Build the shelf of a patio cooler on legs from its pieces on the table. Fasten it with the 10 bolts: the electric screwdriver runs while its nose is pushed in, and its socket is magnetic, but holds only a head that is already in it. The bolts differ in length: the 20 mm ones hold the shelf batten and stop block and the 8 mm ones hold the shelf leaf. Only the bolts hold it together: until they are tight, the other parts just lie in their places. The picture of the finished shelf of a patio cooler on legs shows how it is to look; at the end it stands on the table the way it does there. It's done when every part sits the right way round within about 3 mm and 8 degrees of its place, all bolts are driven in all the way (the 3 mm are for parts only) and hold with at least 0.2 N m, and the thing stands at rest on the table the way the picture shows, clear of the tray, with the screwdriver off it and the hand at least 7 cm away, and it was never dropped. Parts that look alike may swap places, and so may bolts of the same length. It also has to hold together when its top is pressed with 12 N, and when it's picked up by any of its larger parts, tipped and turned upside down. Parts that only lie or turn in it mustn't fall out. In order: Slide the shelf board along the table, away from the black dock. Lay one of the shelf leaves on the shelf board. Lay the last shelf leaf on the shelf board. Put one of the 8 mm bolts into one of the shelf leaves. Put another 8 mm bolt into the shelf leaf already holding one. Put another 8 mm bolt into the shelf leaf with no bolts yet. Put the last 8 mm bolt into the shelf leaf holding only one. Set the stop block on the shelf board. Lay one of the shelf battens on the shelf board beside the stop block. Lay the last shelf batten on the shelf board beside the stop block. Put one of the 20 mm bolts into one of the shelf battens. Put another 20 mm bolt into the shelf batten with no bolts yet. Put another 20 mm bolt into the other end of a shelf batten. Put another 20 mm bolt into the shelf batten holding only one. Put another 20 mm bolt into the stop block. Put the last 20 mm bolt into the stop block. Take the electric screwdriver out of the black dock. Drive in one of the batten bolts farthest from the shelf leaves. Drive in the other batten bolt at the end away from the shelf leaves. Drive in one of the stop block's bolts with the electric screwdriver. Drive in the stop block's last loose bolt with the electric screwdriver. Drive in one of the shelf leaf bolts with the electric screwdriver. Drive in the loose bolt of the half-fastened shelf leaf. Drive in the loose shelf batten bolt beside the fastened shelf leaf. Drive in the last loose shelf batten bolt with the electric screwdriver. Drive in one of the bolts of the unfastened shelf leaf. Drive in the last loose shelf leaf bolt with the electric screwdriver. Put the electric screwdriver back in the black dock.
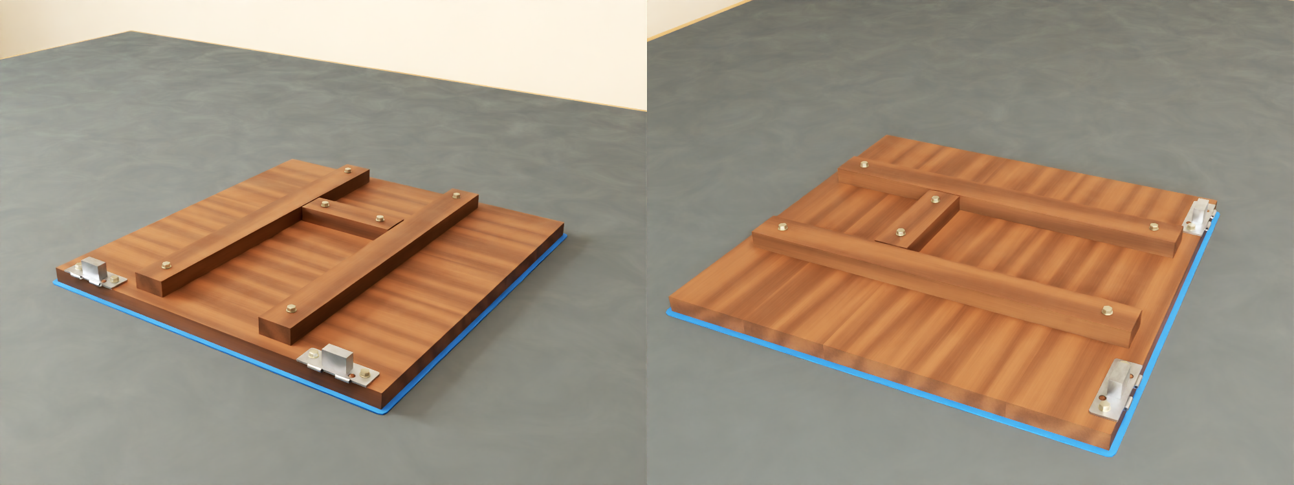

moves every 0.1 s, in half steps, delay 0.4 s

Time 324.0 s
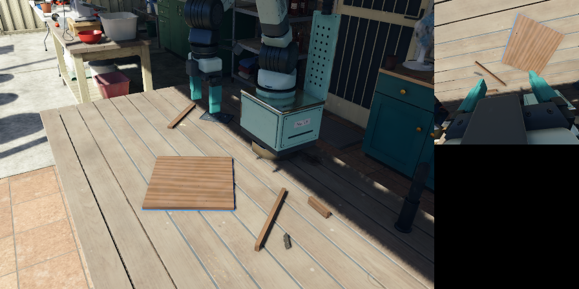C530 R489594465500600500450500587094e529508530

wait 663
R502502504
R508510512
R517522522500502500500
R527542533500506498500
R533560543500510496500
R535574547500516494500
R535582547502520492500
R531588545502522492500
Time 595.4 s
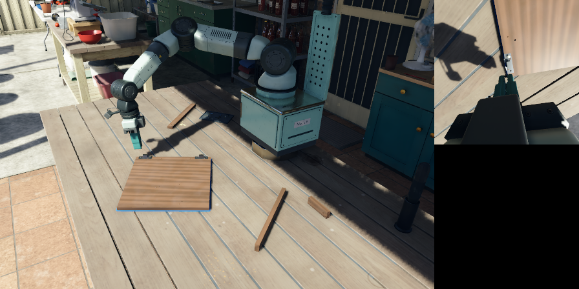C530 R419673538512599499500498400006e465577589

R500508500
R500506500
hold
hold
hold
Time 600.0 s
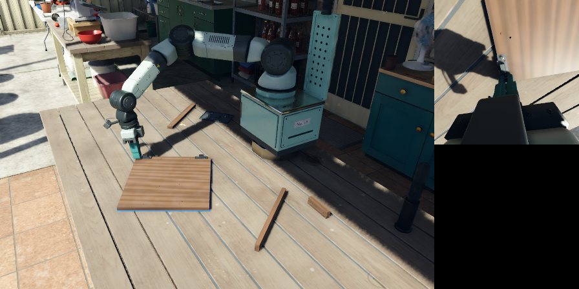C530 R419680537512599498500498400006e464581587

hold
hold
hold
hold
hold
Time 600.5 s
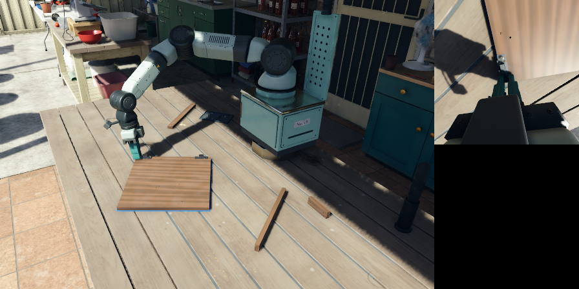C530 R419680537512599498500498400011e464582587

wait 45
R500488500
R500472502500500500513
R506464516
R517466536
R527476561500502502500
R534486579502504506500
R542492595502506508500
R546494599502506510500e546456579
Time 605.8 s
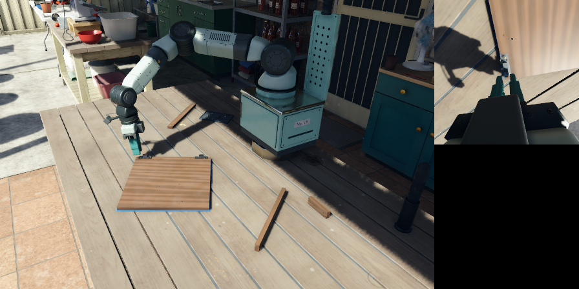C530 R420675539511599498500498400023e465578589

R548498599504508512500
R548500593504508512500
R550500593504508512500e551458559
R554498595502508512500
R556500593502508512500
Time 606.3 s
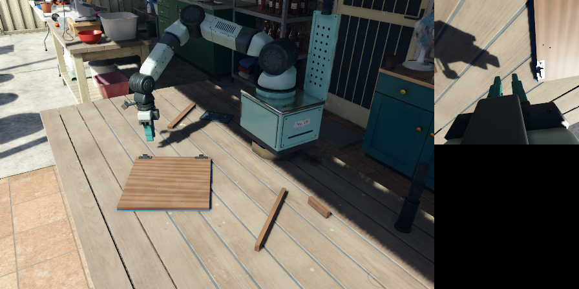C530 R432672564503600500495500400024e476564610

R558500593504508514500e559460547
R558500587504508514500
R562500589502508514500
R566500586502508512500e573478550
R572502586502508512500
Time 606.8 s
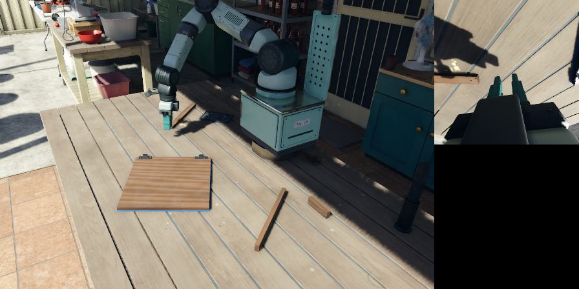C530 R446672588491600503488502401024e491553624

R572502580502508514500
R572502576502508514500e601506562
R574502574502508514500
R576504574500508514500
R578502574500508514500
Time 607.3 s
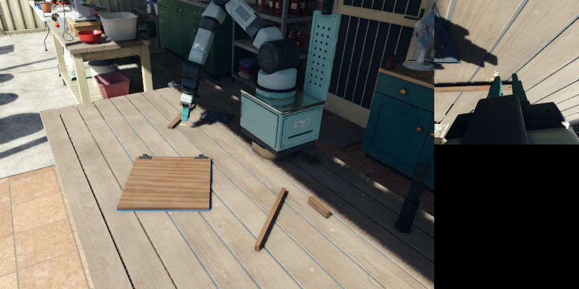C530 R462672609481598506481503402024e506548635

R578502570500506512500
R576506568502506510500
R576512568502504508500
R561518555500502506500
R543526535500502502500
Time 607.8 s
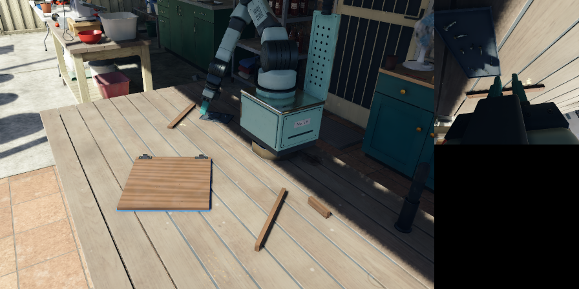C530 R484672630468594509473501404024e542550650

R522528517
R508522508
R502514502
R502510500
R500506500
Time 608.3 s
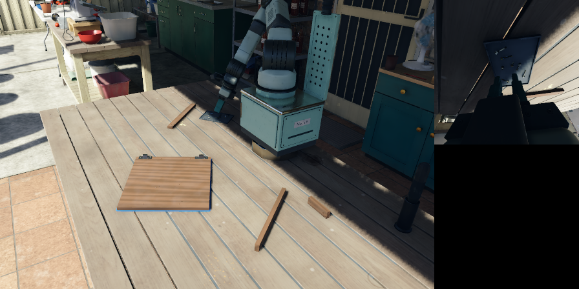C530 R498677641464593511471500404024e560553652

R500502500
hold
hold
hold
hold
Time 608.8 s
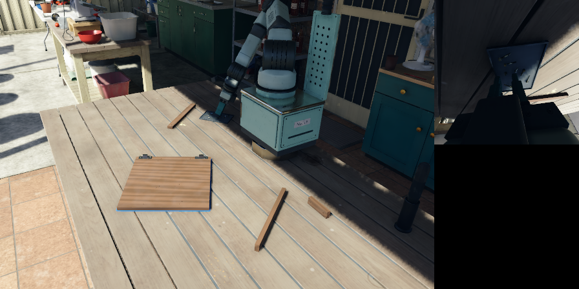C530 R499680642465593511471500404024e561557653

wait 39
R500500500500500500487
hold
R500504498
R500506498e508512504
R500508500
R500508500
R500506500
R500504502
hold
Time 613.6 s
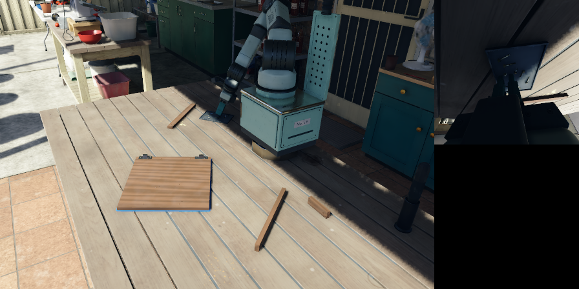C530 R498681641465593511471500404011e562559654

R500502500
R500502500500500500489
R500500500
hold
hold
hold
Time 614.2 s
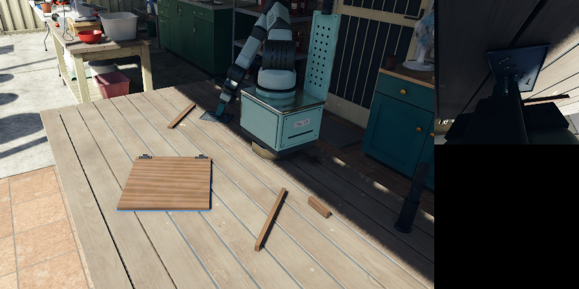C530 R499682641465593511471500404011e562560654

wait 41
R500490498
R500474498
R484466492500494498500
R462466481502486496500
R439476467506472490500
R423486456508456486500
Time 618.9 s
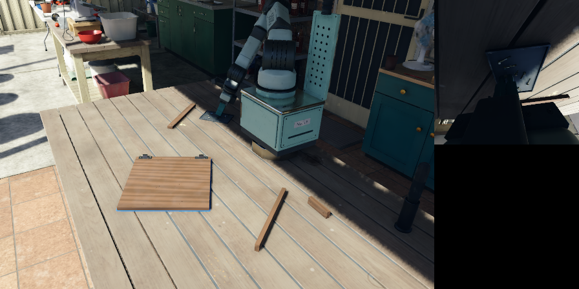C530 R498681641465593511471500404006e562558653

R421496450508446482500
R429500446508440482500
R439500441508436482500
R449500439506436484500
R455500439504438486500
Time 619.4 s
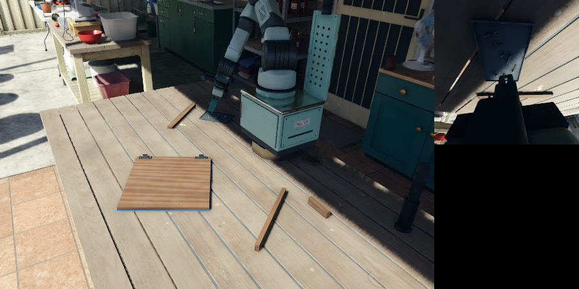C530 R485674634470595507495505400006e533545646

R458500435502436486500
R464500431500434486500
R468500429500436486500
R472500427498434488500
R474502429496436490500
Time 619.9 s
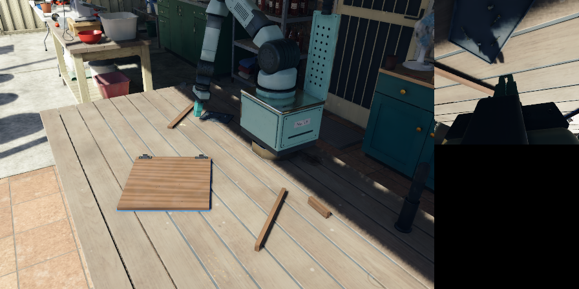C530 R470675618483599498551507414006e498537619

R478502426492436490500
R484502422490434492500
R490500424488434494500
R496500426486436494500
R502500426486436494500
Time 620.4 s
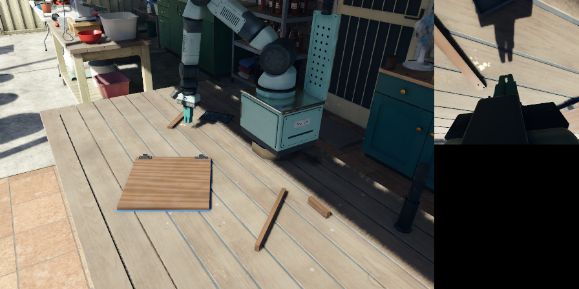C530 R463675600498599490591498458006e481538593

R510500428484436496500
R518498426480438498500
R526498425478438499500
R538502421480442498500
R548510419482450500500
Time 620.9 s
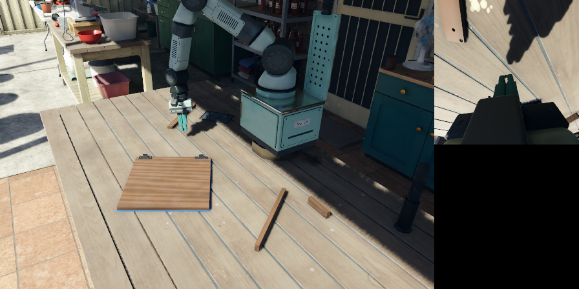C530 R461675580512598481598491517006e477540584

R544520429484464500500
R535528449490478500500
R519528476496492500500
R508524492
R500516500
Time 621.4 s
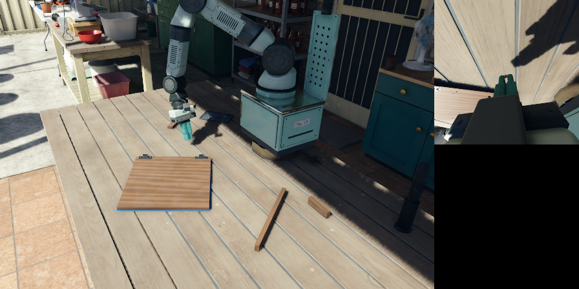C530 R470676560524594474577498564006e475543582

R498510502500500500518
hold
R500502502
hold
hold
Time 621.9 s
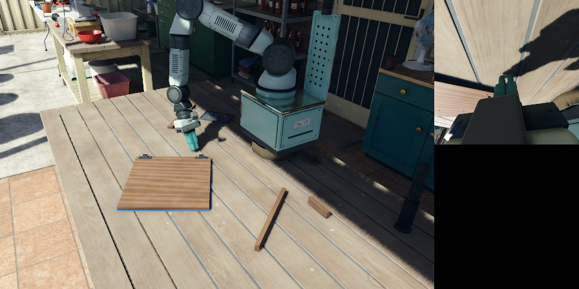C530 R474682555526593473573500568006e473548582

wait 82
R500496498494502496500
R498494498488506488500
R498494500480512480500
R498496500469514475500
R498496502459518469500
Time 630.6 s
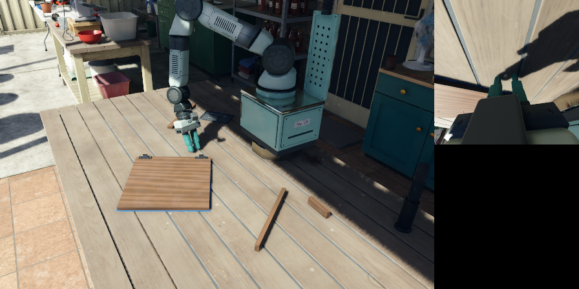C530 R474682555526593473573500568024e472548582

R496496502455520465500
R496494502453520467500
R498496502455518473500
R498498502463516479500
R498500500474512485500
